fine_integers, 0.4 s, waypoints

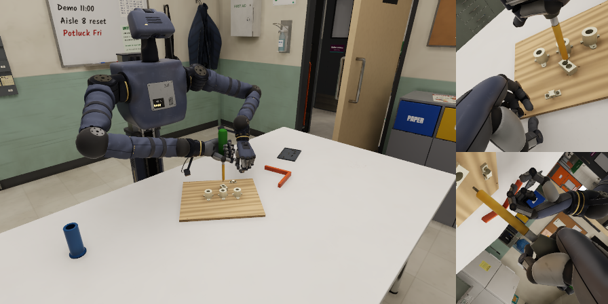R 500 83 169, 91 40 -8, -40 90 -16, 0, tips 37 65 102, 19 35 73, 5 33 72, -9 29 69, -21 28 68. L 423 174 40, -7 -16 -99, -91 41 0, 4, tips 18 -33 106, 18 -61 108, 6 -44 74, -10 -40 66, -21 -39 59. Camera 1186 -616 624, -66 63 -41, 69 73 0
49968,8283,16866,-4617,15868,1930,0,3673,6531,10157,1948,3455,7260,535,3294,7250,-874,2852,6896,-2092,2771,6761,42292,17438,4010,16260,-25171,1449,372,1766,-3337,10625,1799,-6058,10819,612,-4360,7396,-967,-4032,6630,-2098,-3909,5938

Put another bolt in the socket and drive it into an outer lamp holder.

49940,8273,16921,-4636,15935,1926,0,3389,6997,9911,2176,4552,5457,535,4194,5550,-973,4248,5090,-2216,4072,4564,42268,17437,4026,16262,-25173,1451,340,1771,-3344,10625,1793,-6037,10814,606,-4378,7427,-971,-3995,6564,-2120,-3952,5899
